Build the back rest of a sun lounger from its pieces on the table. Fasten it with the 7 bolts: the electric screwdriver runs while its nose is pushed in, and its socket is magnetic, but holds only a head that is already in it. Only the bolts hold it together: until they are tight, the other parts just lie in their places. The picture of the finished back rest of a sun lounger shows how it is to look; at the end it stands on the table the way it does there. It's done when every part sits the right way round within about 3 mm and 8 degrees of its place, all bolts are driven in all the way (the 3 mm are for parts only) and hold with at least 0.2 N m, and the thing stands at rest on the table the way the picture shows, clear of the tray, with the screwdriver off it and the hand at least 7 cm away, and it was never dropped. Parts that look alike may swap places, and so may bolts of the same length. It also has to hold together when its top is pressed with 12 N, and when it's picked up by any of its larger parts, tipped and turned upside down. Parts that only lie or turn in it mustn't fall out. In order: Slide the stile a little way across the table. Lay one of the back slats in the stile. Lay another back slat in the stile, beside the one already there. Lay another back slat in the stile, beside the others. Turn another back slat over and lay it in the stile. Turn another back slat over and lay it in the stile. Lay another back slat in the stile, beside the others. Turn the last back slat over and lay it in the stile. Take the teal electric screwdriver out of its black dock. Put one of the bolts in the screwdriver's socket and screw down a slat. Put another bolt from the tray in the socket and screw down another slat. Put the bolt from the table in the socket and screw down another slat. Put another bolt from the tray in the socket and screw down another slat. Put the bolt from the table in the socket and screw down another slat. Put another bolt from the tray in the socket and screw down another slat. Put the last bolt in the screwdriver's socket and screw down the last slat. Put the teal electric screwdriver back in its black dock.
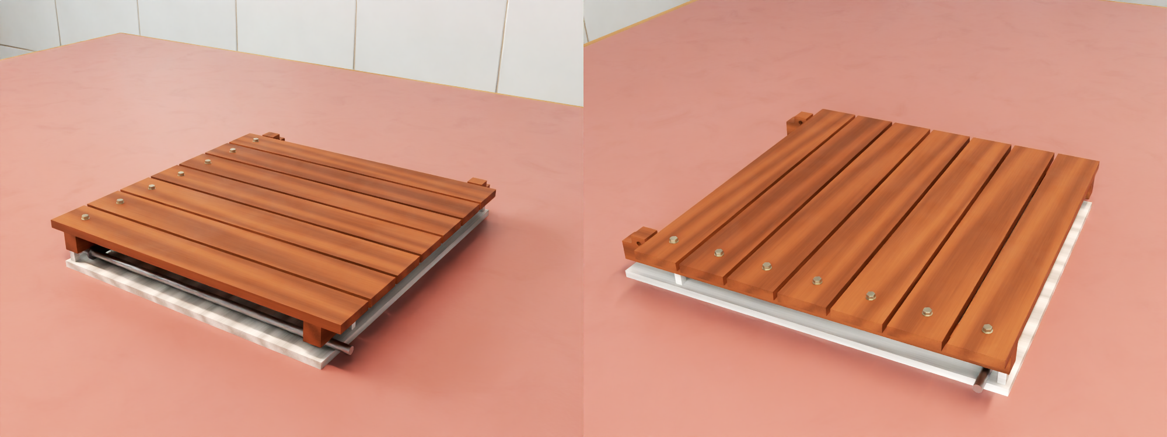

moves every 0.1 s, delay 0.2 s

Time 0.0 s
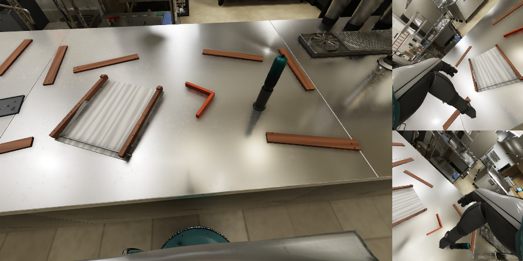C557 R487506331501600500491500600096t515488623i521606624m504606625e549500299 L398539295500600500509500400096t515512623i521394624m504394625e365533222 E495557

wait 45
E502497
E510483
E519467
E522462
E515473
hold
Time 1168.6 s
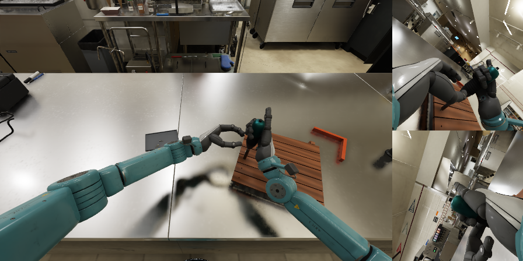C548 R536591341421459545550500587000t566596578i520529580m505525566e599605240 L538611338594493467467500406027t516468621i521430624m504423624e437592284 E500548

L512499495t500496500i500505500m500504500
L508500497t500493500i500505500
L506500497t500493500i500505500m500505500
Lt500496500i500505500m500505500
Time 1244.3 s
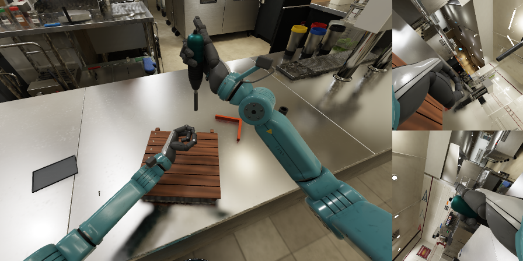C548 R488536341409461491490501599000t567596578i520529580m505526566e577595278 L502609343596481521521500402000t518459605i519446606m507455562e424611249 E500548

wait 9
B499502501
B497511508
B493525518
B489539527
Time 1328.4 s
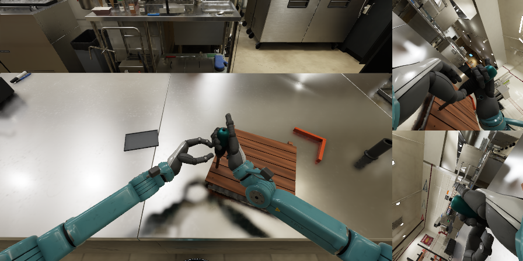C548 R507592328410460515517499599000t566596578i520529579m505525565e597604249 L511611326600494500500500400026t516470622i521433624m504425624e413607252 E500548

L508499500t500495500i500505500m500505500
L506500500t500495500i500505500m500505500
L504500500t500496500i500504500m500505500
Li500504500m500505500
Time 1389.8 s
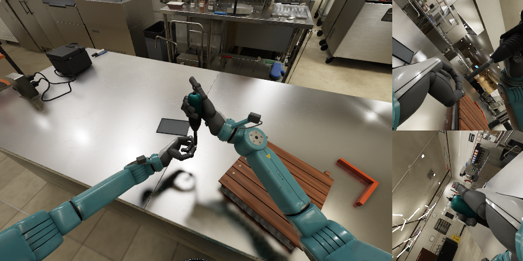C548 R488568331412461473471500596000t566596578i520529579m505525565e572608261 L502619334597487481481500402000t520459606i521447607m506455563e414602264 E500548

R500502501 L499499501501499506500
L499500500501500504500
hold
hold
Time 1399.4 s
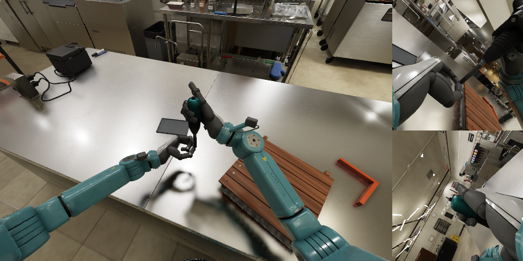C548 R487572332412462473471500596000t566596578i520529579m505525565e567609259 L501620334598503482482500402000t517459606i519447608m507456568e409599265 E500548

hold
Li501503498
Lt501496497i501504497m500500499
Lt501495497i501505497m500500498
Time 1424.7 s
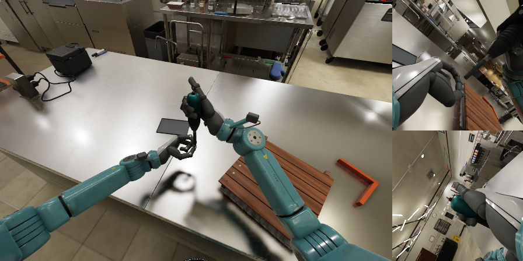C548 R487569332412461473471500596000t566596578i520529579m505525565e567609259 L501620334598503482482500402000t519459606i522447608m507455563e409599265 E500548

R504486500500502500500 L499500499
R510487502501504499500 L494499498500499502500
R518489503501507499500 L488497497500499505500
R527492503500511500500 L481496494500498508500
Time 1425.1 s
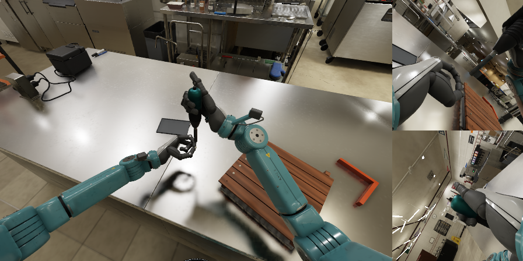C548 R488564332411461475473500596000t566596578i520529579m505525565e569609260 L501620334598503482482500402000t519459606i522447608m507455563e409599265 E500548

R535496503500514500500e525502484 L475496492500497511500
R539499503500516500500 L468495491500497515500
R542500504500517500500 L463494492500497517500
R544500505501518500500 L460495494500496518500
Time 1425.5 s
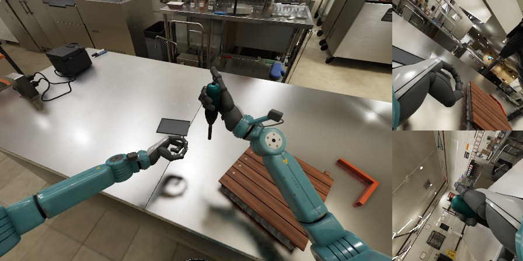C548 R501561334408461490490500599000t566596578i520529579m505525565e577609256 L492619332598516485486497401000t519459606i522447608m507455563e399593263 E500548

R545500505501518500500 L459496497500496518500
R544500505500518500500 L459498501500496518500
R543499505500517500500 L460500504499496518500
R541500504501517501500 L461503507499496518500
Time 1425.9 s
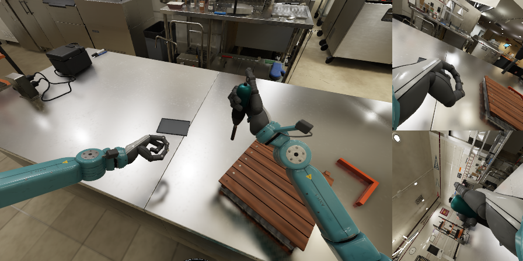C548 R520562337409461514516499599000t566596578i520529579m505525565e587609247 L475618330591541491493494400000t519459606i522447608m507455563e383573264 E500548

R539501504500517501500 L460505510500497519500e494455510
R535501505500516500500 L460507513500497519500
R530501504500513499500 L460509516499496519500
R521501503500509500500 L460511520499496519500
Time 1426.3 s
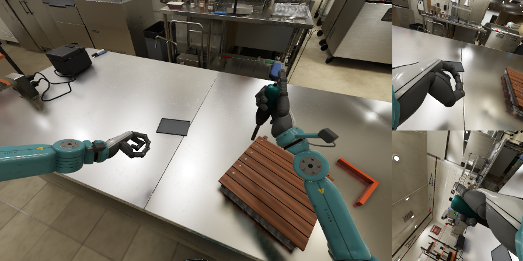C548 R537562339416460536540499592000t566596578i520529579m505525565e585611237 L458620333577564496501493400000t520459606i522447608m507455563e377553268 E500548

R512500502500505500500 L461512523500496519500
L462514525500496518500
R501500500499501500500 L465515527500496517500
R500500500 L468515527500496517500
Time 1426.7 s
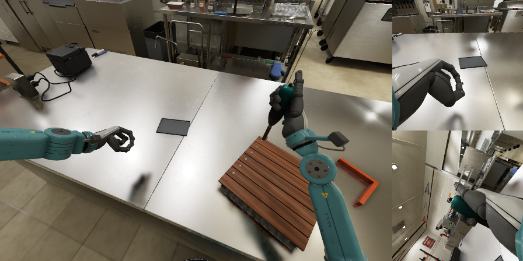C548 R545562341420460545550498587000t566596578i520529579m505525565e579613234 L440626342558582500509494401000t520459606i522447608m507455563e380540274 E500548

L470516527500496516500
L470517529500497515500
L471518529500497515500
L474516527500497513500
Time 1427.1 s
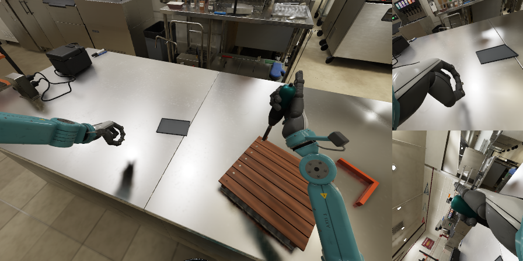C548 R545562341421459546551499586000t566596578i520529579m505525565e577614234 L425633354537593502515496401000t520459606i522447608m507455563e388536283 E500548

L478513522500497510500
L485509516500498507500
L491505510500499505500
hold
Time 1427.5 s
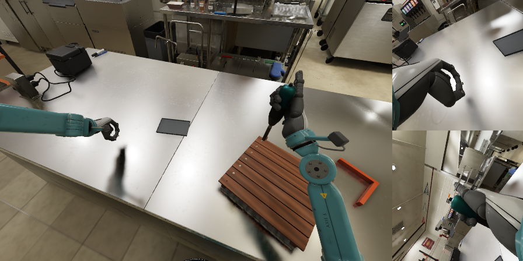C548 R545562341421459546551499586000t566596578i520529579m505525565e577614233 L414639365521598503519499402000t520459606i522447608m507455563e396540290 E500548

hold
L500501500
hold
hold
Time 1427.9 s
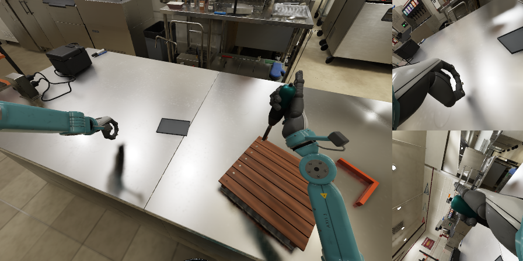C548 R545562341421459546550499586000t566596578i520529579m505525565e577614234 L412640367518598503520499402000t520459606i522447608m507455563e398542291 E500548

hold
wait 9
B500500496
B500500484
B500500467
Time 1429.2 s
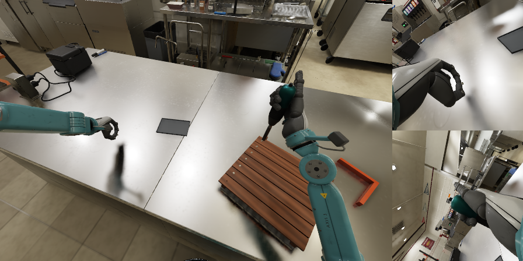C548 R545562341421459546550499586000t566596578i520529579m505525565e578614234 L412640367518598503520499402000t520459606i522447608m507455563e398542291 E500548

B500500452
B500499441
B500499436
B500499437
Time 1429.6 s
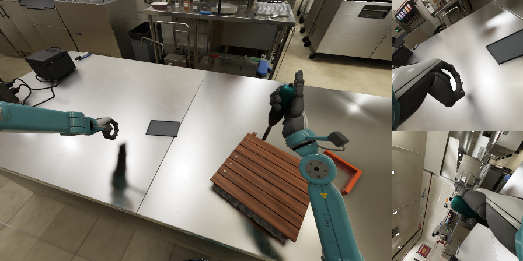C548 R545562341421459546550499586000t566596578i520529579m505525565e578614232 L412640367518598503520499402000t520459606i522447608m507455563e399542293 E500548

B500500442
B499500452
B499500466
B500500482
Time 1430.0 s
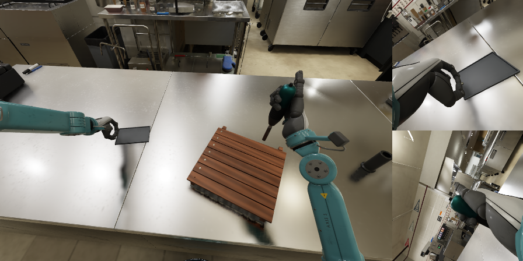C548 R545562341421460546550499586000t566596578i520529579m505525565e578614232 L412640367518598503520499402000t520459606i522447608m507455563e399542293 E500548

hold
hold
hold
hold
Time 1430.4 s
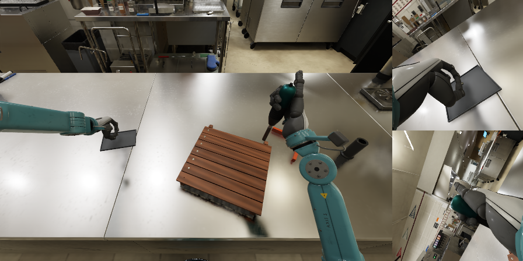C548 R545562341421460546550499586000t566596578i520529579m505525565e577614233 L412640367518598503520499402000t520459606i522447608m507455563e398542291 E500548

hold
hold
hold
hold
hold
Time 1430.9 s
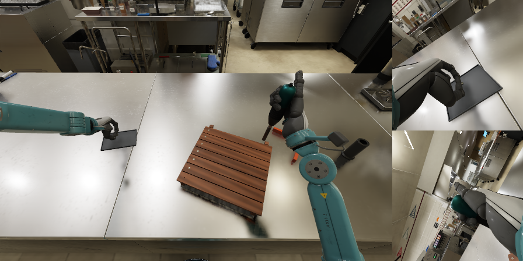C548 R545562341421459546550499586000t566596578i520529579m505525565e578614234 L412640367518598503520499402000t520459606i522447608m507455563e398542291 E500548

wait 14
L500501500
L501504501
L502508501
L503512501e499516498
L503514501501500501500
L501512501
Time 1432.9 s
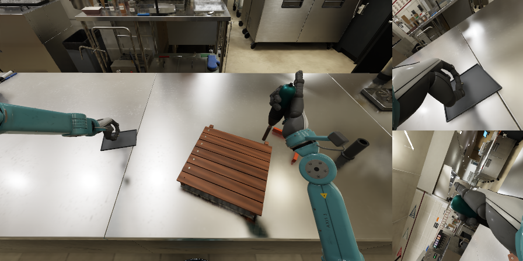C548 R545562341421459546550499586000t566596578i520529579m505525565e578614234 L413643367518598503520499402000t520459606i522447608m507455563e398544291 E500548

L501509501
L501506501e501508500
L501504500t501495497i498506496
L499503499t500499500i499501500e498505498
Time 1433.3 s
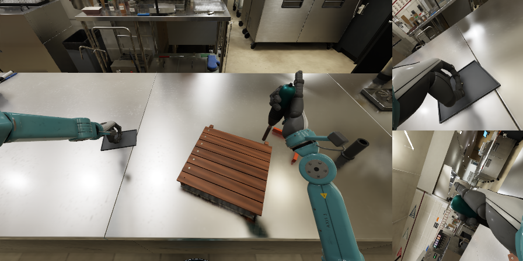C548 R545562341421459546550499586000t566596578i520529579m505525565e578614233 L414648367517599504520500402000t520459606i522447608m507455563e398550291 E500548

Lt500501500i500499500
Lt500501500i502498500
Lt500503500i501497500
Lt499507500i500493500m500501504
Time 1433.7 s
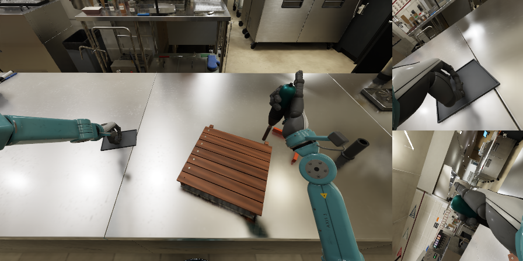C548 R545562341421459546550499586000t566596578i520529579m505525565e578614234 L414649367517599504520500402000t520459607i521447608m507455563e398552290 E500548

Li499494500m500500506
Lt499504500i498496500m500500506
Lt499502500i497499500m500500506
Lm500501505
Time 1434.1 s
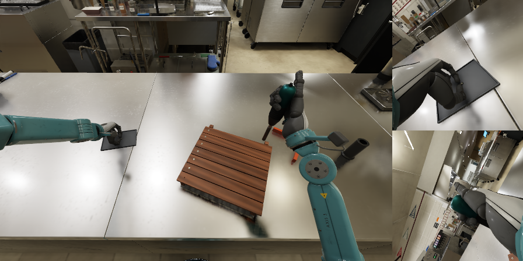C548 R545562341421459546550499586000t566596578i520529579m505525565e578614234 L414649367517598504520500402003t519466606i521440608m507456568e398552290 E500548

hold
Li499500500
hold
hold
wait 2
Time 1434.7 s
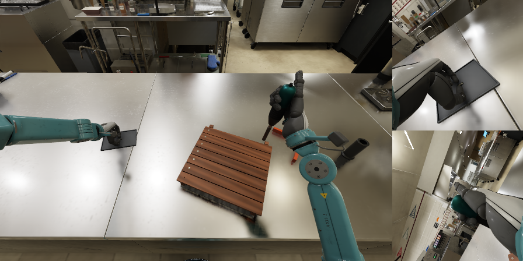C548 R545562341421459546550499586000t566596578i520529579m505525565e578614234 L414648367517598504520500402004t518467606i518440608m507457574e398552290 E500548

L500498500e498500499
L499495500
L497491499e494495496
L495486499e490493494
L494484498
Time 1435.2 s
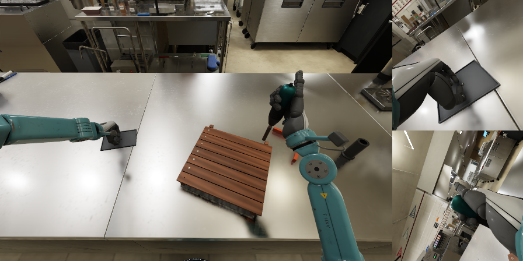C548 R545562341421459546550499586000t566596578i520529579m505525565e577614233 L413647367517599504520500402004t518467606i518440608m507457574e397552290 E500548

L495488499e491494494
L498492500
L499497499
hold
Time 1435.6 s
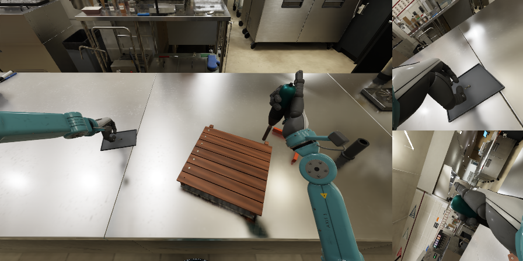C548 R545562341421459546550499586000t566596578i520529579m505525565e577614234 L411641367517599504520500402004t518467606i518440608m507457574e393549287 E500548

hold
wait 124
R500499500 L503500500500499500500t500497499i501502499
L507500500499498500500t500495498i501504498m500500498e498506497
R500498500 L512500499499495500500t500493497i501506497m500500497
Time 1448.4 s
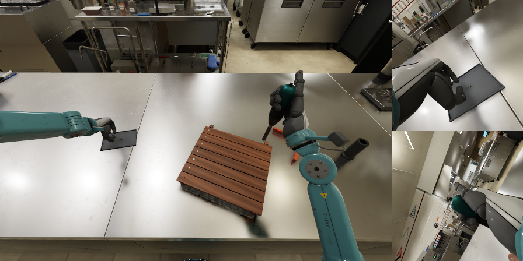C548 R545562341421459546550499586000t566596578i520529579m505525565e577614234 L411641367517598504520500402004t518467606i518440608m507457574e392548287 E500548

L515500499500493500500t499501501i499499501m499500501
R500498499 L519500499500492500500i499497502
R500498499499499499500 L520500499500491500500t500504502m500500502
L516500499500493500500
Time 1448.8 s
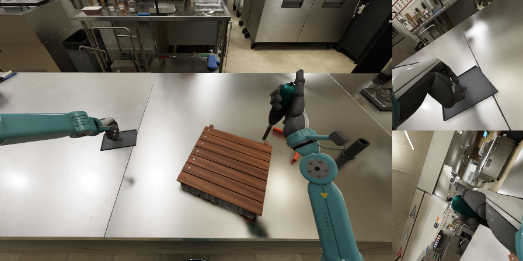C548 R545561341421459546551499586000t566596578i520529579m505525565e577614234 L416641367517599504526500403000t518462605i519444606m506457572e392551286 E500548

L511499499500496500500
L505499499500498500500
hold
hold
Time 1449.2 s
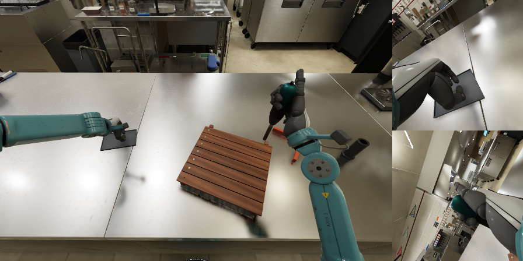C548 R545561341420460545550500587000t566596578i520529579m505525565e577614234 L422641366516599506535499406002t518466607i518441608m506457574e394553287 E500548

hold
hold
hold
hold
L500500500
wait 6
B500502500
B500512499
B500525498
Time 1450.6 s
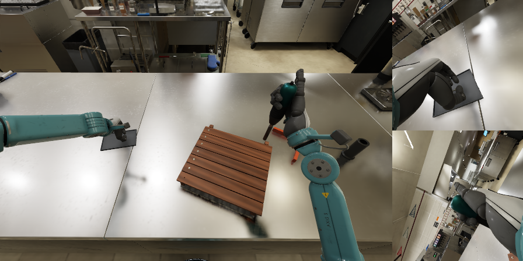C548 R545561341420460546550500587000t566596578i520529579m505525565e577614234 L423641366516599506536499407002t518466607i518441608m506457574e394553287 E500548

B500532498
B500527499
B500514499
hold
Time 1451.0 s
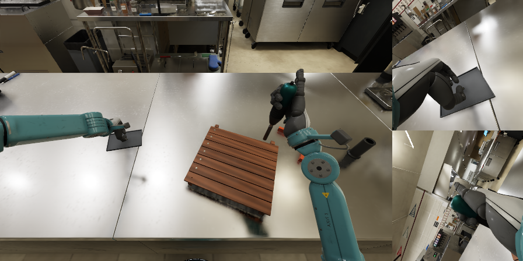C548 R545561341420460545550500587000t566596578i520529579m505525565e575614234 L423641366516599506536500407002t518466607i518441608m506457574e392553287 E500548

hold
hold
hold
hold
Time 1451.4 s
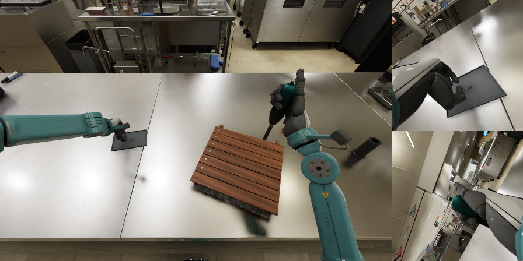C548 R545561341421460546550500587000t566596578i520529579m505525565e576614234 L423640366516599506536499407002t518466607i518441608m506457574e394553287 E500548

hold
hold
hold
hold
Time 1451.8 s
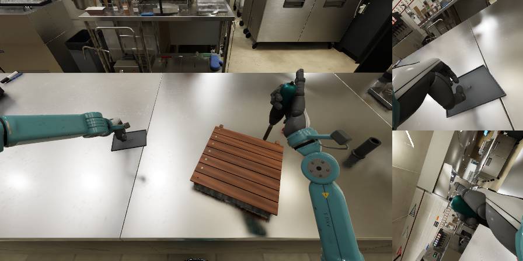C548 R545561341420460546550500587000t566596578i520529579m505525565e577614234 L423641366516599506536499407002t518466607i518441608m506457574e394553287 E500548

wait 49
L501502500
L502504500500501500500
L505508501
L507512501501502500500
L507512502
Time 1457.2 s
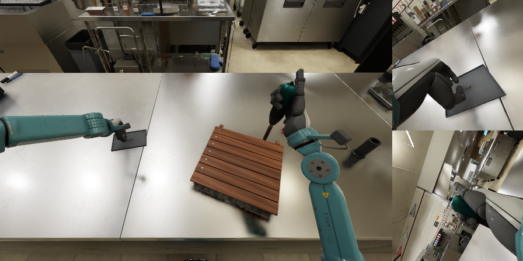C548 R545561341420460546550500587000t566596578i520529579m505525565e577614234 L423641366516599505536499407002t518466607i518441608m506457574e395553287 E500548

L504511501501501499500
L502508501
L500506500
hold
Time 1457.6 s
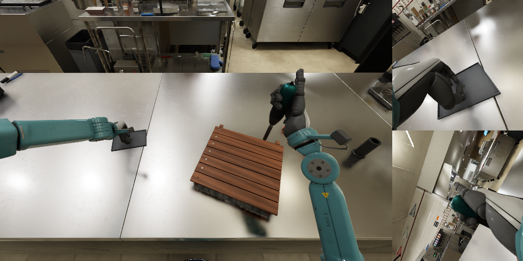C548 R545561341420460546550500587000t566596578i520529579m505525565e577614234 L426646367517598506534500406002t518466607i518441608m506457574e397557288 E500548

L499501500
hold
hold
hold
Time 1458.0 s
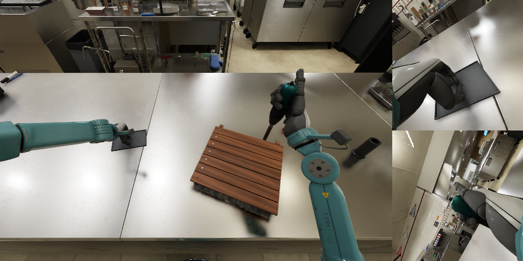C548 R545561341420460546550500587000t566596578i520529579m505525565e577614234 L426648367517598506534500406002t518466607i518441608m506457574e398558288 E500548

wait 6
L500501499
L500502499
hold
L500501500
L500502500
hold
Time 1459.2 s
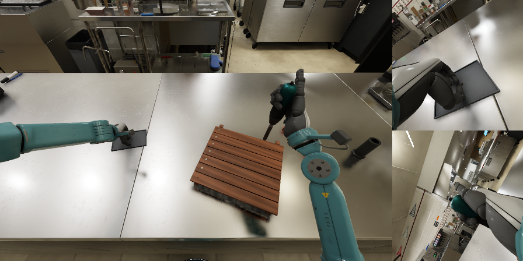C548 R545561341420460546550500587000t566596578i520529579m505525565e577614234 L426648367517598506534500406002t518466607i518441608m506457574e398559288 E500548

L500502499
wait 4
L499502499
hold
Lt499498501i500502501
Lt500497499i501502499
L500503500t500494498i501505498m500500497
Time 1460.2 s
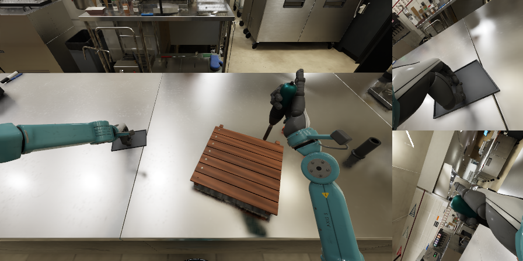C548 R545561341420460545550500587000t566596578i520529579m505525565e577614234 L426649367517598507534500406001t518465606i518441608m506457574e398559288 E500548

Lt501493496i501507496
Lm500500497
Lt500497499i500503499m500500497
Lt500496499m500500497
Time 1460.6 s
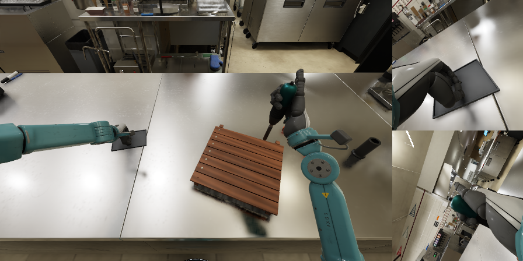C548 R545561341420460546550500587000t566596578i520529579m505525565e577614234 L426649367517598506534500406000t518460604i519445605m507457571e398559288 E500548

L500501499i500504499m500500497
L500502499t501495498i501505498m500500497
Lm500500497
Lm500500497
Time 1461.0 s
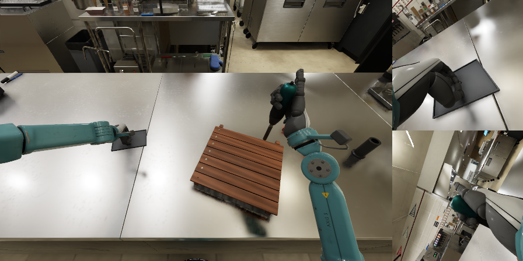C548 R545561341420460545550500587000t566596578i520529579m505525565e577614234 L426649367517598507534500406000t518459604i519446606m507457567e398559288 E500548

Lt500495498
Lm500499498
hold
Lm500499499
Lm500499499
hold
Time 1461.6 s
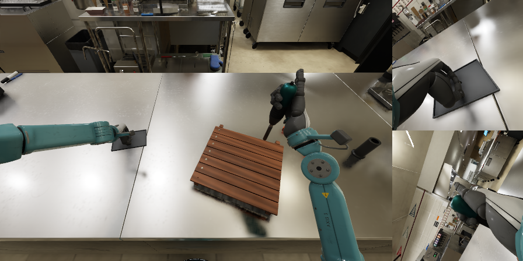C548 R545561341420460545550500587000t566596578i520529579m505525565e577614234 L426649367517598507534501406000t518459604i519446606m507455563e398560288 E500548

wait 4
Le497578455
hold
hold
hold
L480503497
